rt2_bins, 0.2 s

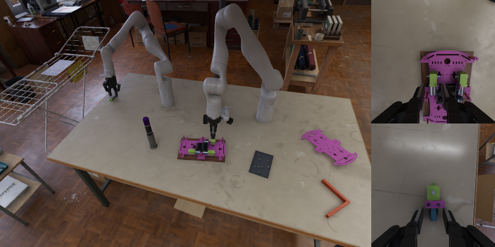R 93 -771 793, 36 7 -93, 18 -98 -1, 38. L 360 73 861, 0 -2 -100, 98 19 -1, 32. Camera 1136 250 1712, -66 -28 -69, -32 94 -8

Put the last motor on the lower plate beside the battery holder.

0 128 128 128 128 128 128 156 128 128 128 128 128 128 165
